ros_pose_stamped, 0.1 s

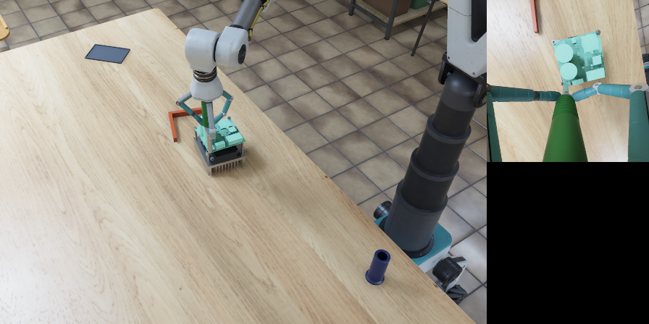R 594 -345 164, -5 -2 -100, -62 78 1, 21, tips 0 -19 165, 13 6 165, -17 7 166. Base. Camera 1096 591 1141, -38 -58 -72, -84 54 1
pose: {position: {x: 0.5942, y: -0.3449, z: 0.1643}, orientation: {x: 0.330, y: -0.944, z: 0.003, w: 0.026}}
gripper: {position: 0.0211}
thumb: {thumb_x: 0.0000, thumb_y: -0.0186, thumb_z: 0.1652}
index: {index_x: 0.0129, index_y: 0.0060, index_z: 0.1649}
middle: {middle_x: -0.0167, middle_y: 0.0073, middle_z: 0.1662}
base: {forward: 0.0000, left: 0.0000, turn_left: 0.000}

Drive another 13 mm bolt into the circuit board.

pose: {position: {x: 0.5937, y: -0.3454, z: 0.1650}, orientation: {x: 0.330, y: -0.944, z: 0.005, w: 0.028}}
gripper: {position: 0.0063}
thumb: {thumb_x: 0.0000, thumb_y: -0.0016, thumb_z: 0.1561}
index: {index_x: -0.0021, index_y: -0.0022, index_z: 0.1529}
middle: {middle_x: 0.0052, middle_y: -0.0078, middle_z: 0.1502}
base: {forward: 0.0000, left: -0.0002, turn_left: 0.000}
